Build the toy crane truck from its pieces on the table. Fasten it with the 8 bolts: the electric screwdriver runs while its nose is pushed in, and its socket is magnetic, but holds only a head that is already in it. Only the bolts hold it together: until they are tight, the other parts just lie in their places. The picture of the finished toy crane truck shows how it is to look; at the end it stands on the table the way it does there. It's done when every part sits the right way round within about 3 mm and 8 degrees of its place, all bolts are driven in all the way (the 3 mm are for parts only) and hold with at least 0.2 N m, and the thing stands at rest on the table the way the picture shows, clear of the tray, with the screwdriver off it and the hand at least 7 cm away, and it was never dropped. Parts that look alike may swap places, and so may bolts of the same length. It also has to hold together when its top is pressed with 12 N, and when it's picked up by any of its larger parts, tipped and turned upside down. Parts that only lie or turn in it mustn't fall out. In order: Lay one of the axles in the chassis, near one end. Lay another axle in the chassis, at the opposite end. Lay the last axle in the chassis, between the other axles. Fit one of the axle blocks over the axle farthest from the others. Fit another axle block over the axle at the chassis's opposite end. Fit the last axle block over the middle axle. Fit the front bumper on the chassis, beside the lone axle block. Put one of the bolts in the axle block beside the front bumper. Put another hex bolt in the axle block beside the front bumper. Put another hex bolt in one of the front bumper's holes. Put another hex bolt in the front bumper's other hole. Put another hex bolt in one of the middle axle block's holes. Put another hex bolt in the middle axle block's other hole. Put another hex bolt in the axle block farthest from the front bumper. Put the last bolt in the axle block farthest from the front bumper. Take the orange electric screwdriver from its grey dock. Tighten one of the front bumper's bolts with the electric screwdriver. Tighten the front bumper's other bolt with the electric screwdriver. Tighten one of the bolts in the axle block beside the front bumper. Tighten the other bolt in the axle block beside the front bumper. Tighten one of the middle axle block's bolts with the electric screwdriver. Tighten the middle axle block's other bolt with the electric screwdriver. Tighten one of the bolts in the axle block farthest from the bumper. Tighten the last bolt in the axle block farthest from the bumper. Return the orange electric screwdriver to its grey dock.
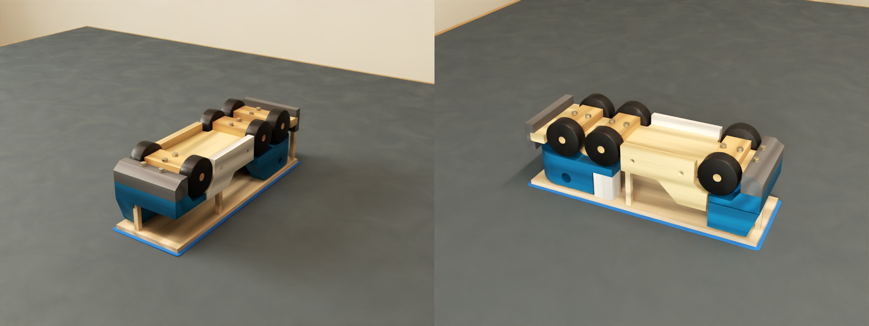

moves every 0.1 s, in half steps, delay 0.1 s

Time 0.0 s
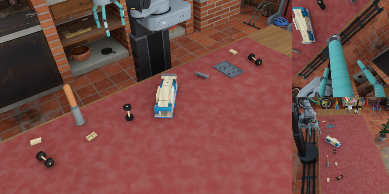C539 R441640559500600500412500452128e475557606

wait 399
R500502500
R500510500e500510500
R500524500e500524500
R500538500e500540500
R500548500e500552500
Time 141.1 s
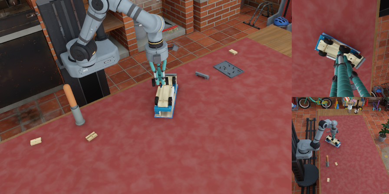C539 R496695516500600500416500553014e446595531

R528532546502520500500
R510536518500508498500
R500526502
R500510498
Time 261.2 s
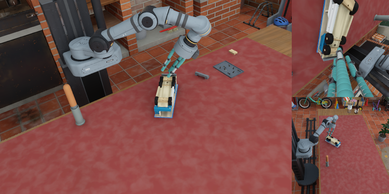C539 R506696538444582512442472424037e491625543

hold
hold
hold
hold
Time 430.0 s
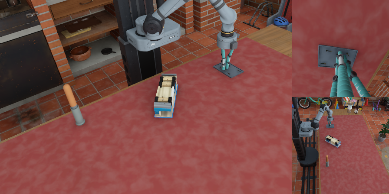C539 R587723571499600500401499513011e547607580

R500512500
R500510500
R500506500
R500504500
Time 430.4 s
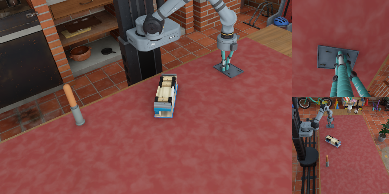C539 R587725571500600500401500513011e548608579

R500504500500500500489
hold
R500502500500500500500
hold
hold
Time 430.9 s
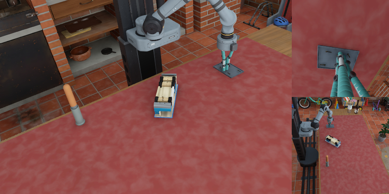C539 R587725571500600500401500513006e548608579

hold
R500502500
hold
hold
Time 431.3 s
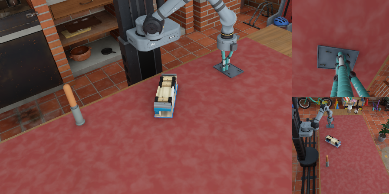C539 R587725571500600500401500513005e548608579

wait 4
R502496498
R504486494500498500500
R514482484500496500500
R525490468500490500500
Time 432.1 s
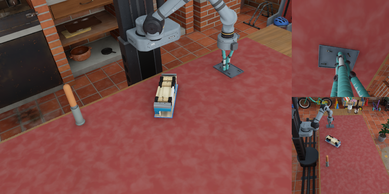C539 R588723570500600500401500512005e547608579

R533498457500486500500
R537502453500488500500
R529504463498490500500
R518510480498494498500
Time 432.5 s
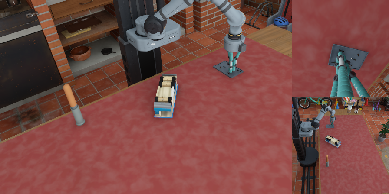C539 R595722561499600500400499503005e551611575

R508512494
R502506498
hold
hold
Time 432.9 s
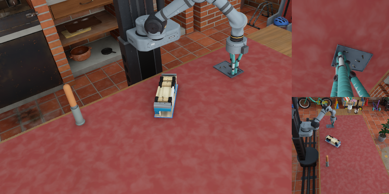C539 R597724559500600500400500502005e553613574

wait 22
R500502500
R502504498500498500500
R504504498
R504504498500500500514
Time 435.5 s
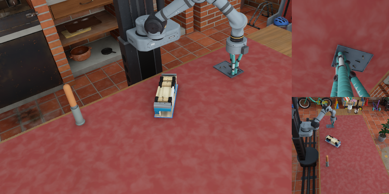C539 R597725559500600500400500501005e553613573

R502502500500500500503
hold
R502502498
R502500496
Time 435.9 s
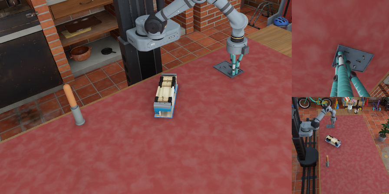C539 R597725559500600500400500501008e553614573

R502498496
R500496498
R502492498
R502490498
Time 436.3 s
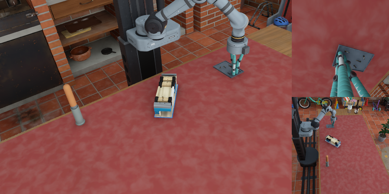C539 R598724559500600500400500501008e554614573

R502492498
R502494496
R502496494
R504500492
